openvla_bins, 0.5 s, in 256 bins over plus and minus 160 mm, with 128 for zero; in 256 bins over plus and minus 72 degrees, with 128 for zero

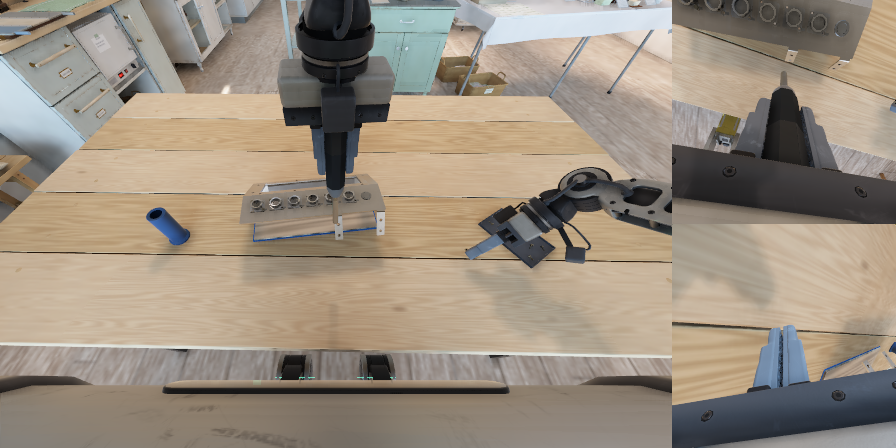R 302 63 502, -60 58 54, -63 8 -78, 2. L -1 -86 322, 0 57 82, 100 -6 5, 28. Base. Head 0 55. Camera 492, 0 -57 -82

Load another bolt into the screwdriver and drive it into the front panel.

85 143 121 168 84 118 1 203 164 106 128 129 130 1 128 128 128 128 128
